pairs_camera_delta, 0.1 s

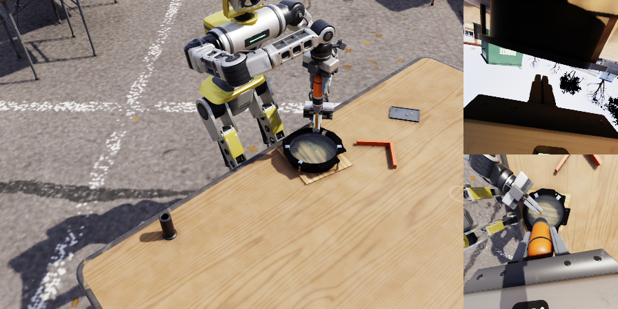R 295 -227 1516, 8 72 69, 69 46 -56, 36. L 313 -96 1654, -20 76 -62, 98 9 -20, 2. Base. Camera 1188, -8 -73 -68

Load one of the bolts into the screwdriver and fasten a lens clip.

R: position x=+0 y=+0 z=+0 grip=-10 | L: grip=+13 | base forward=+0 left=+0 turn_left=+0.0
